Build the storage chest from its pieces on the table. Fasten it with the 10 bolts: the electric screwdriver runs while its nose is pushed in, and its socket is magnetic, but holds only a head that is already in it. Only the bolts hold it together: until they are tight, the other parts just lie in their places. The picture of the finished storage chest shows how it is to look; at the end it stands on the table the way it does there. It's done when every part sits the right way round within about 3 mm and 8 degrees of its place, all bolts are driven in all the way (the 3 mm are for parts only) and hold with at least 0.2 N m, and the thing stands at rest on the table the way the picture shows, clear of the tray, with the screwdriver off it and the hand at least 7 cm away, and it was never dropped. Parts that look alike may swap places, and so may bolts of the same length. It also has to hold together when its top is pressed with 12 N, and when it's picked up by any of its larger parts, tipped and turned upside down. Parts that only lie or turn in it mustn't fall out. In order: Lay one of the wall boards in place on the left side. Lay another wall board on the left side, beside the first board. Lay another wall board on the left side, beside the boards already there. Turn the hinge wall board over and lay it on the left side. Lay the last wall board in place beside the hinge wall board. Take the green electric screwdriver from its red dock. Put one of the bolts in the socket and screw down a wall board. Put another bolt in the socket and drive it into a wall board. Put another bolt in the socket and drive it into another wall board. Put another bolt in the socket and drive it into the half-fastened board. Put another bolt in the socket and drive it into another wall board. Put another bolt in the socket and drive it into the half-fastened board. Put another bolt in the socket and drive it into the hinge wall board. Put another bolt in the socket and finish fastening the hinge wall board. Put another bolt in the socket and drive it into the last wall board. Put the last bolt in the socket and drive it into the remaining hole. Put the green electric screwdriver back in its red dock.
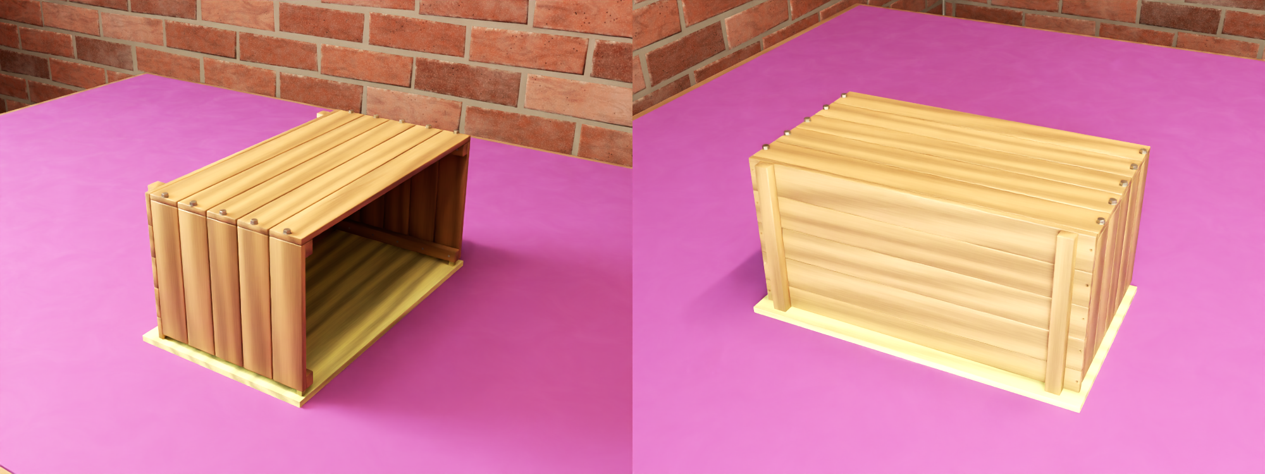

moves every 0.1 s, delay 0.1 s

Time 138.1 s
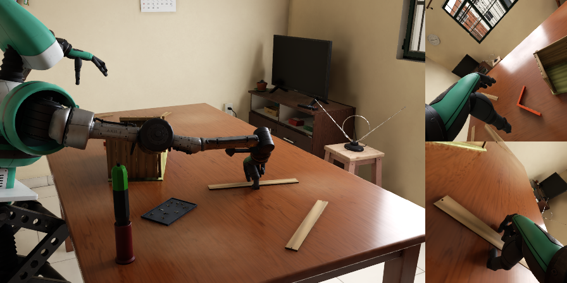C518 R531647586507600502480500598024t516520606i516574607m506544574r490540566l479539559e458589538 L374572692519596519411525461096t515512623i521394624m504394625r487393622l472396602e288595667

Rt501507498i501492498m500500497r500500497l501500497
Rt501508498i501491498m500500497r500500497
Rt501507498i501493498m500500497r500500497
Rt501507499i501494499m500500497r500500497l501500498
Rm500500497r500500497l500500498
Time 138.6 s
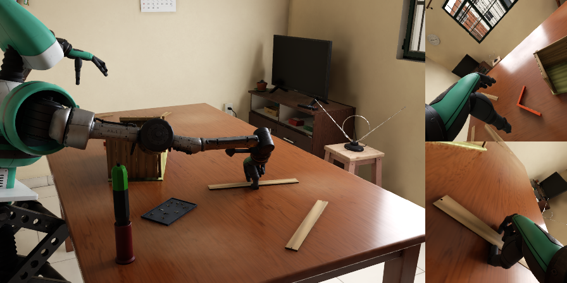C518 R531647586507600501480500598016t517525605i517568606m506544570r490540562l479539556e458589538 L374572692519596519411525461096t515512623i521394624m504394625r487393622l472396602e288594667

Rt501508498i501492498m500500497r500500497l500500498
Rt501508498i501491498m500500497r500500497l500500498
Rm500500497l500501498
Rm500500497r500501498l500501498
R500502499t501509497m500500497
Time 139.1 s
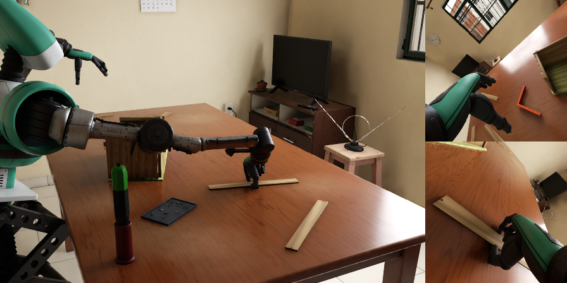C518 R531647586507600501480500598015t517526606i517568607m506544566r490540558l479540553e458589538 L374572692519596519411525461096t515512623i521394624m504394625r487393622l472396602e288594667

Rm500501498r500501499l500501499
Rm500501498r500501499l500501499
hold
Rr499501499l500501499
Rr499501499
hold
Rr500501499
hold
hold
Rr500501500
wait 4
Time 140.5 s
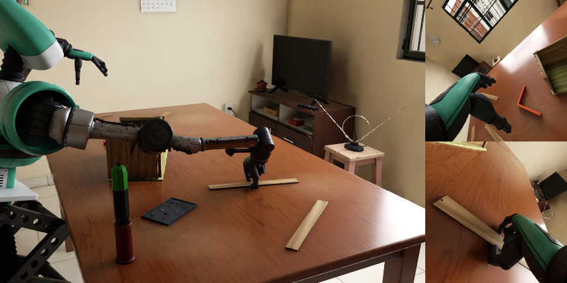C518 R531647586507600501480500598016t517526606i517568607m506545562r490543556l478542551e458589538 L374572692519596519411525461096t515512623i521394624m504394625r487393622l472396602e288594667

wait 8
R500496499i502491497
R500488499
R500479500
R499474501i501491496
R496470502499499500500
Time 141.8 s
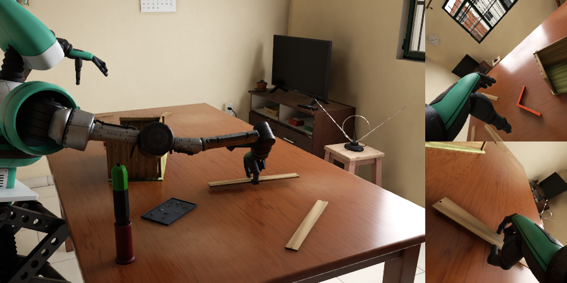C518 R531641586507600501480500598016t517526607i518568607m506545562r490543556l478542551e458591536 L374572692519596519411525461096t515512623i521394624m504394625r487393622l472396602e288595667

R494467503497498500500
R488465506495496499500
R481462509493495498500
R475462511491493497500
R473463511490493497500
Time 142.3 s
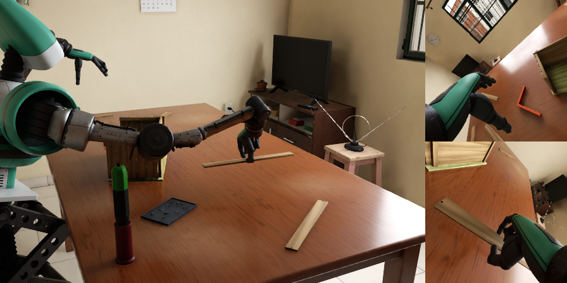C518 R525623588510599493474509596016t517526607i517568607m506545562r490543556l478542551e458592534 L374572692519596519411525461096t515512623i521394624m504394625r487393622l472396602e288594667

R473463511490492498500
R473462511490492498500
R473461511490492498500
R473462511490492498500e502481511
R471465513490491499500e503476508
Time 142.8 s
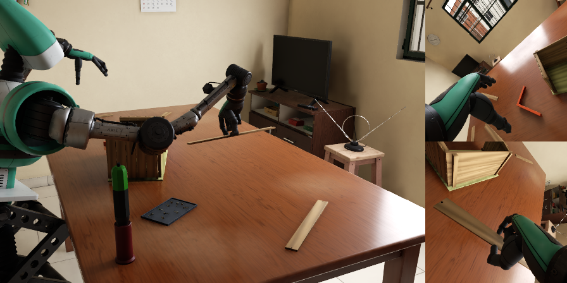C518 R512604593517596478462527589016t517526607i517568607m506545562r490543556l478542551e459588537 L374572692519596519411525461096t515512623i521394624m504394625r487393622l472396602e288594667

R468469514490489499500e502475507
R466472517490488500500e501471507
R465473518490487500500e500465507
R464477519491486502500e498463508
R463480520492485503500t500509496e495464511
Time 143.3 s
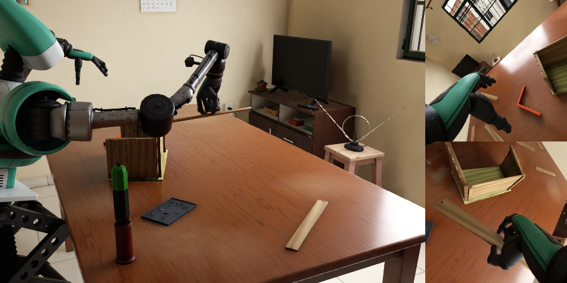C518 R495589601526590465446543572016t517526607i517568607m506545562r490543556l478542551e459574541 L374572692519597519411525461096t515512623i521394624m504394625r487393622l472396602e288595667

R461486522492484504500e493469515
R458491523492483504500e491473518
R459496523492483505500e490479520
R461497522494483506500e488480521 Le500499500
R462502521495483507500e487486522
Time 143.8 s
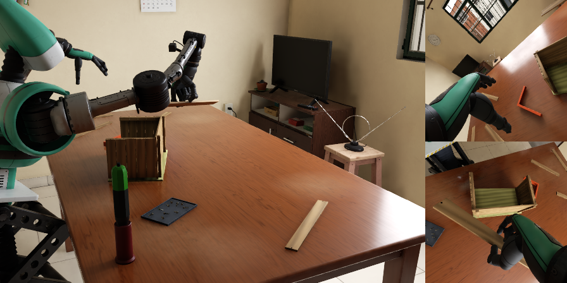C518 R475583612531586460425548546015t517526606i517568607m506545562r490543556l478542551e456559549 L374573692519596519411525461096t515512623i521394624m504394625r487393622l472396602e288595668

R461497522497483507500t500508497e484484522
R461503521498483507500 Le500501499
R463503520500482507500e489497519
R469509517503483507500e493498511
R474507514506484508500e497496503 Le500499500
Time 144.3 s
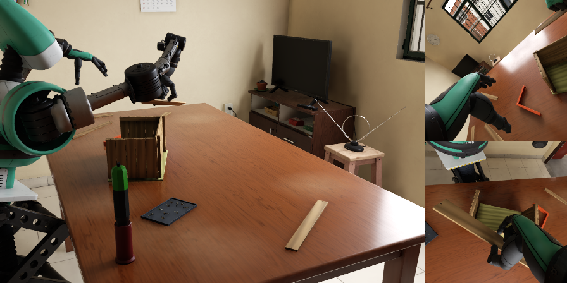C518 R455585623533588467410540517015t517526606i517568607m506545562r490543556l478542551e449554560 L374573692519597518411524461096t515512623i521394624m504394625r487393622l472396602e288595667

R478508510509485509500
R484514507510487509500
R489512508512488509500
R490518506512489509500
R493520504508492507500
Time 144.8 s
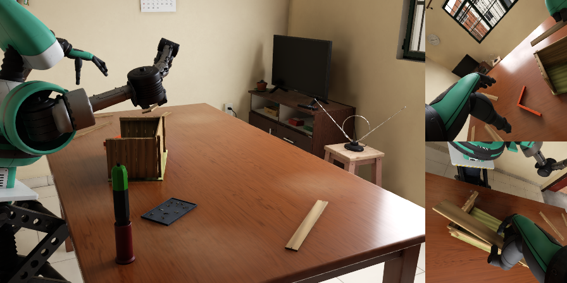C518 R446591629525596490403525499015t517526606i517568607m506545562r490543556l478542551e450556559 L374572692519596519411525461096t515512623i521394624m504394625r487393622l472396602e288594667

R497519502504496504500
R499514501
hold
R500500500
hold
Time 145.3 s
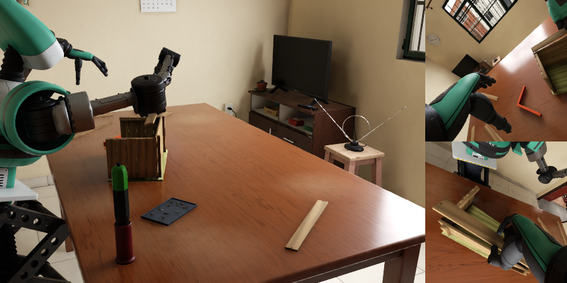C518 R444598630520598496402520495015t517526606i517568607m506545562r490543556l478542551e452562557 L374573692519596519411525461096t515512623i521394624m504394625r487393622l472396602e288595667

hold
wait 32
R500501500
R500505501501500500500
R500510502e502501498
R499514502502500500500 Le500500500
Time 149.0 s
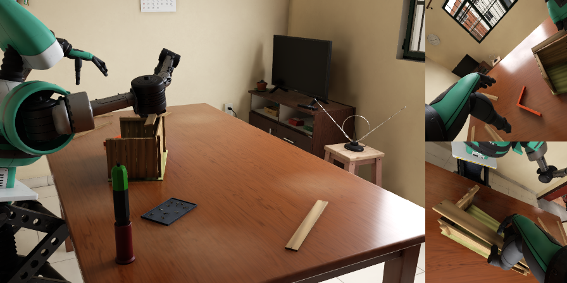C518 R444599631520598497402520495015t517526606i517568607m506545562r490543556l478542551e452562557 L374572692519596519411525461096t515512623i521394624m504394625r487393622l472396602e288595667

R498515502502499500500
R497512502502499500500
R497513501
R500510501501500500500
R501507501
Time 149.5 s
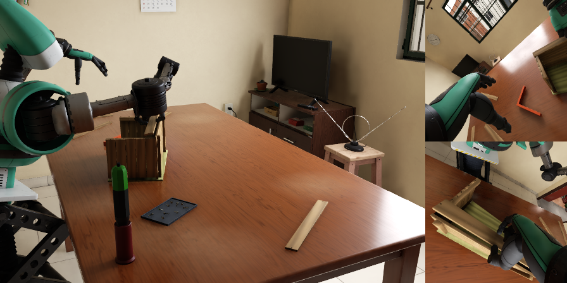C518 R443606632520598499402520495015t517526606i517568607m506545562r490543556l478542551e453564556 L374572692519596519411525461096t515512623i521394624m504394625r487393622l472396602e288595667

R501505500501500500500
R500504500
hold
R500502499
hold
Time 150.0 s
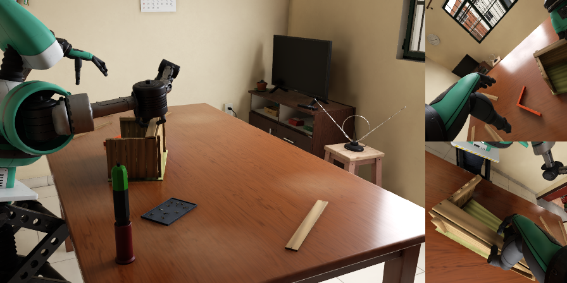C518 R444608632520598501402520495016t517525607i517568607m506545562r490543556l478542551e454565555 L374572692519596519411525461096t515512623i521394624m504394625r487393622l472396602e288594667

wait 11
Rt500509497
hold
hold
hold
hold
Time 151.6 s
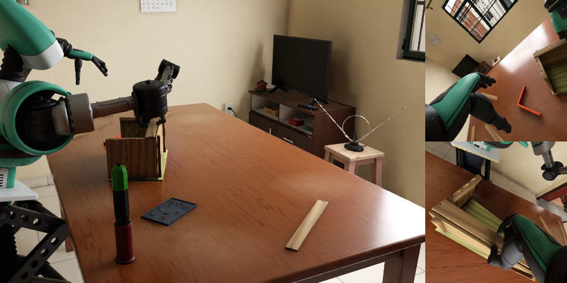C518 R444608632520598501402520495016t517525607i517567606m506545562r490543556l478542551e454566555 L374572692519596519411525461096t515512623i521394624m504394625r487393622l472396602e288595667

hold
hold
hold
hold
hold
hold
Rt500509496
hold
hold
hold
hold
hold
hold
hold
hold
hold
Ri501492498
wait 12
Rt501507497i501494498
Rt500505498i500496499
Rt500504498i500497499
Rt500503499i500498500m500500501r500500501l501499501
R500501500t500502499i500499500m500499503r500499502l501499502
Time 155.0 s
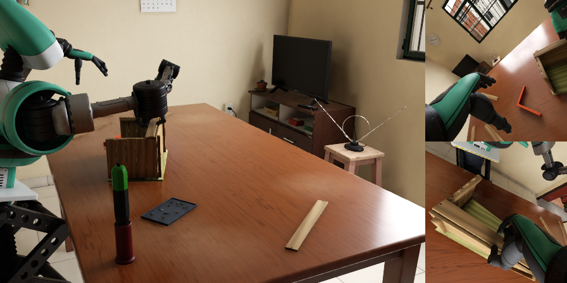C518 R444609632520598501402520495016t516525607i517568607m506545562r490543556l478542551e454566555 L374572692519596519411525461096t515512623i521394624m504394625r487393622l472396602e288595667

Rt500501499m500499504r500499503l501499503
Rm500500501r500500501l500500501
Rt499500500i500499500m500501498r500501498l500500499
Rt500499500i500501500m500501497r500500498
Rt500498500i500502500r500500498l500501499
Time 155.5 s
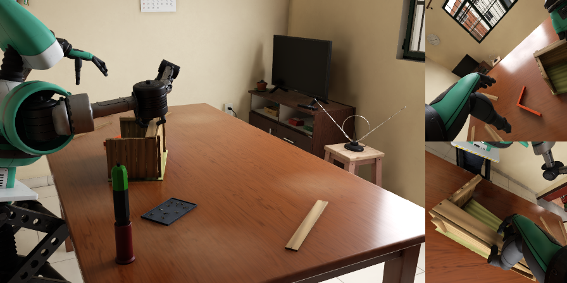C518 R444609632520598501402520495015t517526606i517568607m506545565r490543558l478541553e454566555 L374572692519596519411525461096t515512623i521394624m504394625r487393622l472396602e288595667

Rt500497500i500503500l500501499
hold
Ri500501500
R501499500
R502498500
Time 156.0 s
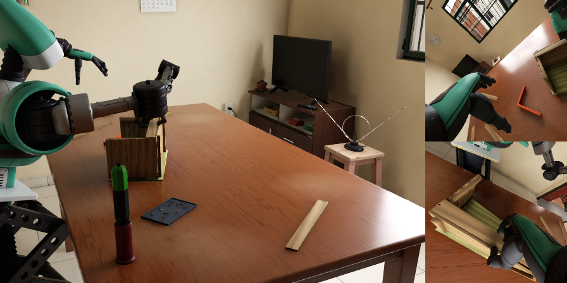C518 R444609632520598501402520495020t516523606i517571607m506545563r490543556l478542551e454566555 L374572692519596519411525461096t515512623i521394624m504394625r487393622l472396602e288595667

R502498501
R502499501m500499503r500499503l500499502
R502500500
R502500499l500499502
Rm500500503r500500502l500499502
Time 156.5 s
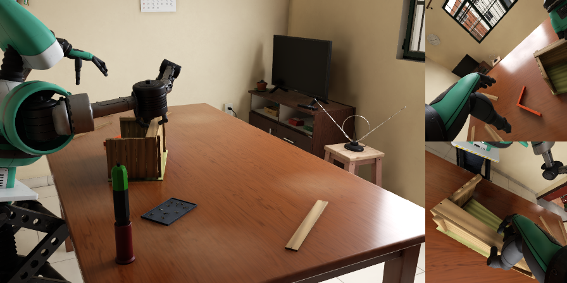C518 R445608632520598500402520495020t516522606i517571607m506544565r490542558l478541552e453566556 L374572692519596519411525461096t515512623i521394624m504394625r487393622l472396602e288595667

R501499500
R501500500
R500500500
R499500500
R498499500
Ri499499500
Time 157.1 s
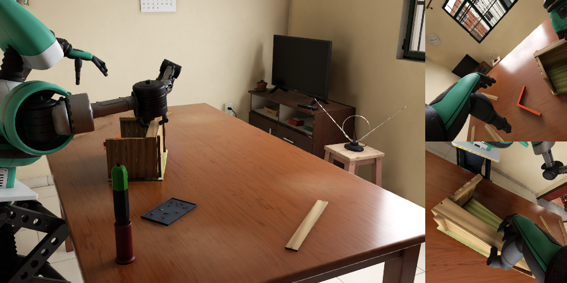C518 R445608632520598500402520495020t516522606i517571607m506544568r490542560l478540554e453566556 L374572692519596519411525461096t515512623i521394624m504394625r487393622l472396602e288595667

hold
Rm500499503r500499503l501499502
Ri500501500m500499504r500499504l501499503
Rr500499503
Rl500500502
Rm500500502r500500502l500500502
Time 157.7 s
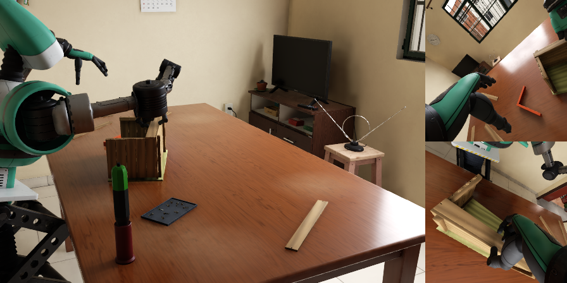C518 R445608632520598500402520495020t516522606i517572607m506543572r490541564l479539557e453566556 L374572692519596519411525461096t515512623i521394624m504394625r487393622l472396602e288595667

hold
Rm500500502r500500502
Rl500500501
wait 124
Lm500501500
Li498500500m500515500r500508501l500501501
Li496500500m500547485r500538496l502520507
Li495500500m501555465r502563471l505552498
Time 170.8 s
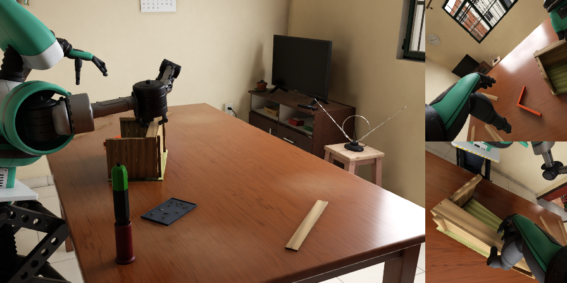C518 R445608632520598500402520495020t517522606i517572607m506543574r490541566l479539559e453566556 L374572692519596519411525461096t515512623i520394624m504403625r487398622l472397603e288595667

Lm502542453r502554450l507563471
Li498500500m502518464r502527451l505542452
Lr501505473l502513461
Ll500500482
Lr501500498
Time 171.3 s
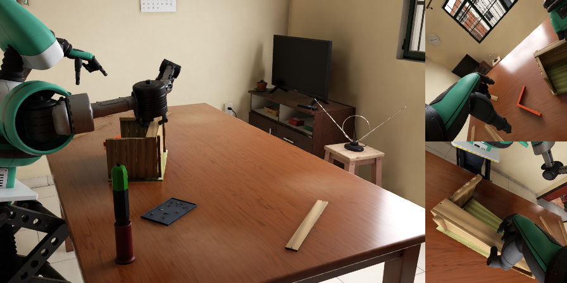C518 R445608632520598500402520495020t517522606i517572607m506543574r490541566l479539560e453566556 L374572692519596519411525461072t515512623i516395624m506456575r490460568l478461563e288595667

Lr500500498l501500498
hold
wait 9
R500497500 L501499504499500500500t500495501i500505501
R500491500 L502499511498499500500t500489502i500510502
R499482497 L504499523496499501500t500488501i500511501
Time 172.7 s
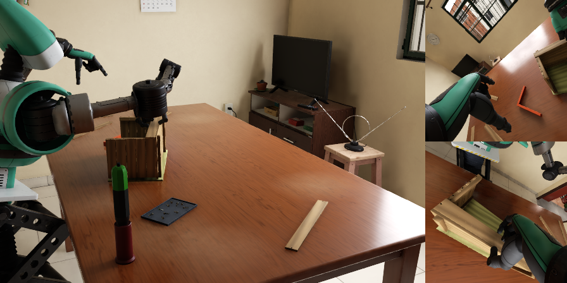C518 R445608632520598500402520495020t517522606i517572607m506543574r490541566l479539560e453565556 L374572693519597518411524460067t515509624i516398625m506457575r490460566l479461560e288594667

R498475492 L506498537494498502500t500489500i500513496
R494473485 L509498546492497502500t500490494i500511491
R489475476 L510501550492497502500t500489488i500512485
R486476469 L510503551492497502500t501489483i501511486
R484476466e509491472 L511504550492497501500t501491487i500504493
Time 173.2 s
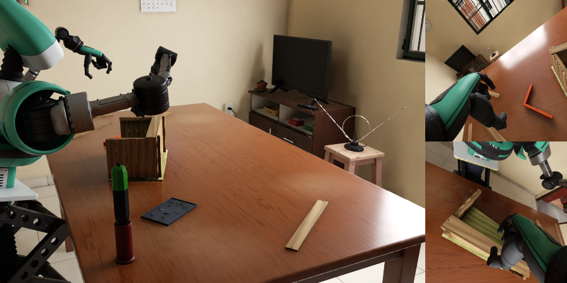C518 R442596625520598501402520495020t516522606i517572607m506543574r490541566l479539560e455562551 L378573714515599505412515455037t516490617i516419613m506457575r490460566l479461560e299590671

R482476467 L510508548492497501500t500495493i500503497
R482476469 L508516547491497502500t499500500i500499500m500500499
R484477472 L507523543492496502500t500494499i501507497m500500498r500499498l500500498
R486479474 L507529537493496502500t501488497i502512495m500500497r500500497l500500497
R489483478e501492485 L506528527494497501500t501484495i502515494m500500497r500500497l501500497
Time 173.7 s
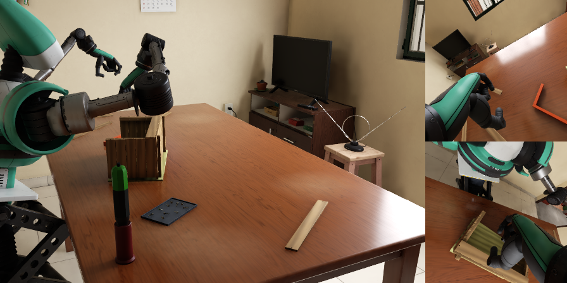C518 R433584609521598501402521495020t516522606i517572607m506543574r490541566l479539560e459558538 L383580737511599489415504448025t516481607i517426607m506456573r490460565l479461559e315580674

R492487484 L504522517496498501500t500503500i499496502m500500501r500500502l500500502
R494492490 L501513510r500500502l500500502
hold
L500501501500500500500m500500501r500500501l500500501
L500500500
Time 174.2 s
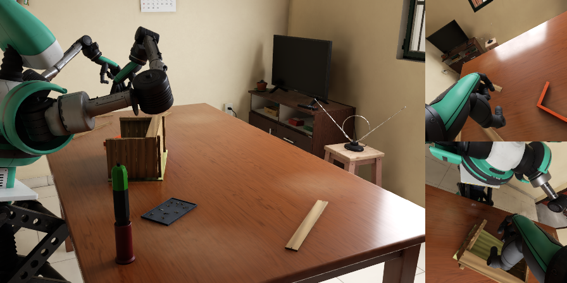C518 R430579603520598501402520495020t516522606i517572607m506543574r490541566l479539560e459556532 L384588743510598484415500447025t516481607i516425608m506457574r490460566l479461559e322576673

hold
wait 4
B500500499
B500497493
B499492482
B499487470
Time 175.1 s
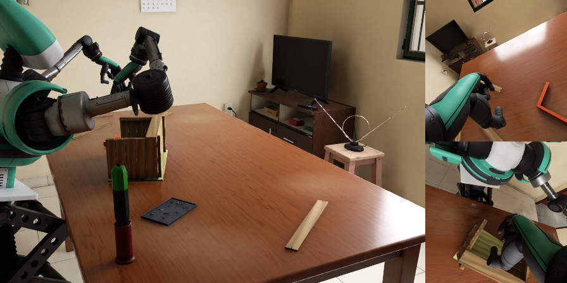C518 R430579603520598500402520495020t516522606i517572607m506543574r490541566l479539560e459556531 L385589743510598484415500447025t516481607i516425608m506457574r490460566l478461560e323576673

B498482458
B497477447
B496474438
R500499498 B496471431
B496468425
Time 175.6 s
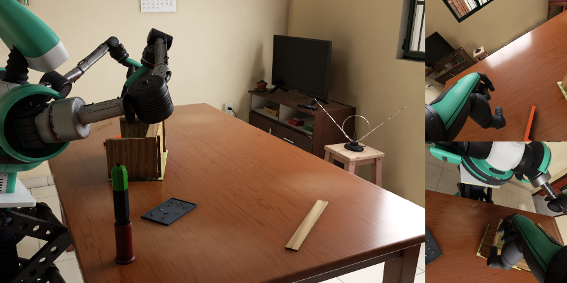C518 R444579578520598497403520511020t516522606i517572607m506543574r490541566l479539560e461556503 L422589724507598482408500462025t516481607i516425608m506457574r490460566l478461560e349576665

B496466421
B495466418
B495466418
B495466421
B496468426
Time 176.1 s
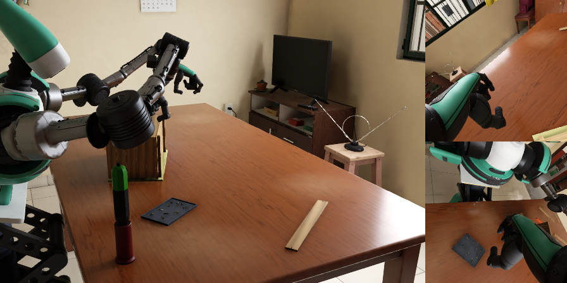C518 R458579532518598492410520538020t516522606i517572607m506543574r490541566l479539560e453556455 L478589678502598481401500489025t516481607i516425608m506457574r490460566l478461560e391576642

B496471432
B497475439
B497478449
B498483460
B499488472
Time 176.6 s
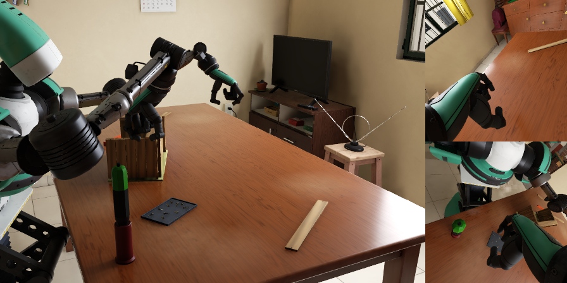C518 R459579491516598488421520558020t516522606i517572607m506543574r490541566l479539560e436556418 L512588629497598481401500512025t516481607i516425608m506457574r490460566l478461560e420576614

B500494484
B502495491
B507488486
B515476473
B522463459
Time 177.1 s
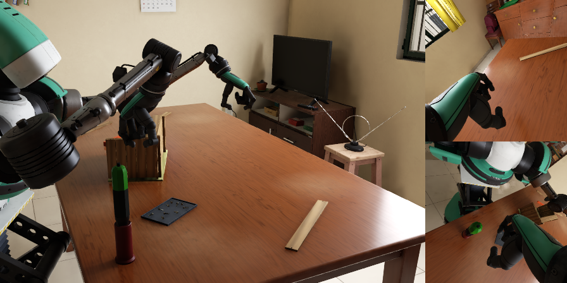C518 R458579480515598486425521563020t516522606i517572607m506543574r490541566l479539560e431556407 L521589614497598481402500519025t516481607i516425608m506457574r490460566l478461560e428576604

B527454448
B529449442
B529449441
B527451444
B524458452
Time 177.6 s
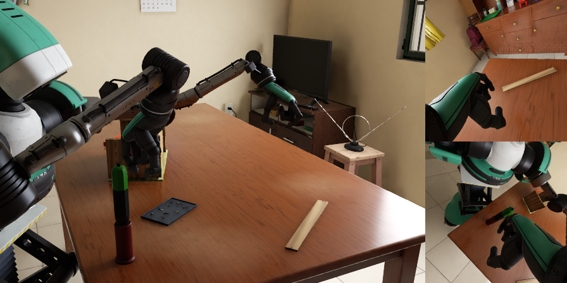C518 R466579436512598484438520576020t516522606i517572607m506543574r490541566l479539560e425556371 L552589556493598482407500537025t516481607i516425608m506457574r490460566l478461560e458576565

B519469463
B512482478
hold
hold
hold
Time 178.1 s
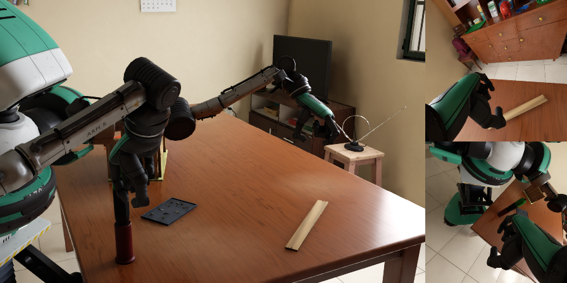C518 R466579409510598483447519583020t516522606i517572607m506543574r490541566l479539560e418556350 L565589519491598484412499547025t516481607i516425608m506457574r490460566l478461560e473576539

hold
hold
hold
hold
hold
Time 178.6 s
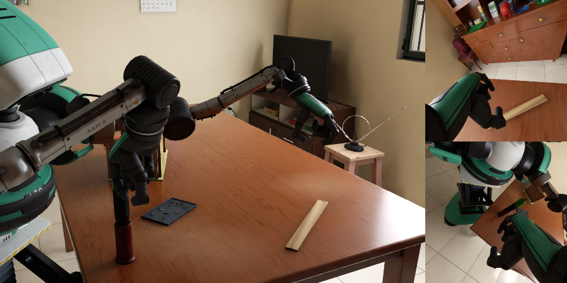C518 R466579410510598483447520582020t516522606i517572607m506543574r490541566l479539560e418556350 L565589520491598483412500547025t516481607i516425608m506457574r490460566l478461560e473576539

hold
hold
hold
hold
hold
